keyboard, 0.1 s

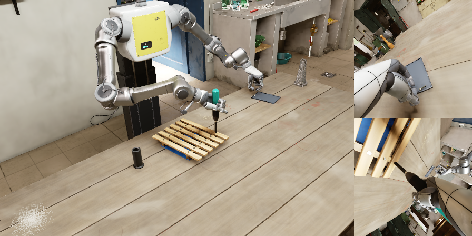R 177 698 1245, 86 26 -44, 29 46 84, 0, tips 25 83 119, 25 77 90, 6 49 77, -12 46 76. L 414 838 1733, 0 100 0, -88 1 47, 0, tips 18 -39 122, 19 -62 124, 7 -47 80, -11 -43 71. Base. Camera 876, -4 50 87, 100 7 0

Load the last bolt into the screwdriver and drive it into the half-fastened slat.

-
